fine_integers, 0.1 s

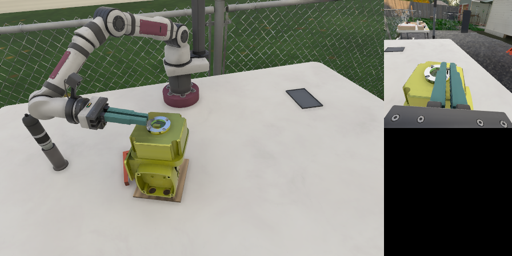R 434 -163 238, 31 94 -14, 95 -31 -2, 6. Camera 866 -125 561, -74 15 -65, 22 97 -4
43439,-16283,23778,-15695,-11114,-13361,583

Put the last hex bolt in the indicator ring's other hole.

43314,-16175,23613,-15695,-11116,-13362,0
